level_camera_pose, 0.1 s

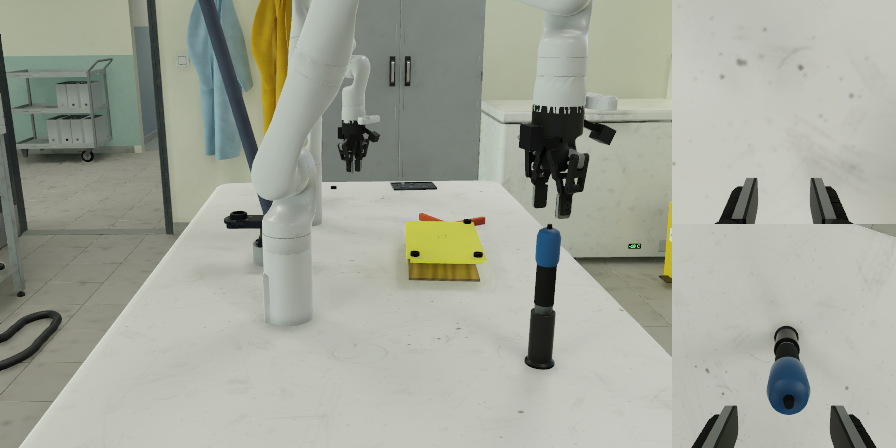R 331 266 1044, 0 100 0, 27 0 -96, 59. L 53 436 2198, 0 100 0, -65 0 -76, 34. Camera 1303, 0 28 96, 100 1 0
R583567511500600500527500404059 L513609800500600500435500424034

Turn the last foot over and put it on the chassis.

R583566511 L508611809500600500435500424034
